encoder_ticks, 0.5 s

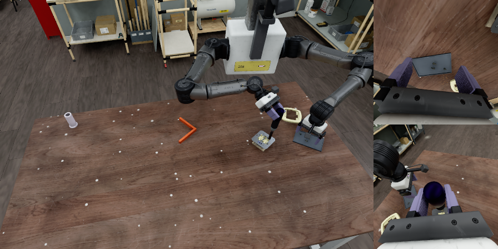R joints 86 30 -79 120 38 -59 -120, 533 25 1021, 69 58 -43, 64 -77 0, 37. L joints 106 40 -116 100 -80 73 6, 539 214 869, 0 0 -100, -76 -65 0, 94. Torso joints 203. Base. Camera 1288 -386 1824, -66 -1 -75, 1 100 -2
3021,2392,1151,3410,2484,1373,686,37,3255,2505,730,3184,1138,2880,2113,94,203,0,0,2048

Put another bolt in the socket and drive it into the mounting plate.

3022,2392,1152,3411,2484,1373,686,27,3253,2510,727,3194,1123,2883,2062,54,203,0,0,2048
